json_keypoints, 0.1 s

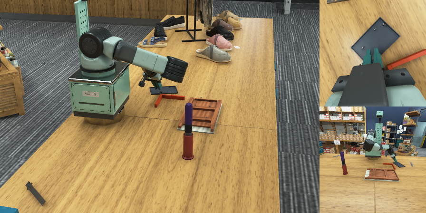R 190 328 42, 15 54 -83, 96 -27 0, 10. Camera 688 -1697 901, -21 88 -43, 97 23 -1
{"arm": {"points": [172.7, 263.7, 141.2, 176.0, 332.5, 41.8, 205.0, 324.5, 41.8]}}

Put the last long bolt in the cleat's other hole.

{"arm": {"points": [172.9, 263.2, 136.1, 176.1, 332.0, 36.6, 205.1, 324.0, 36.6]}}
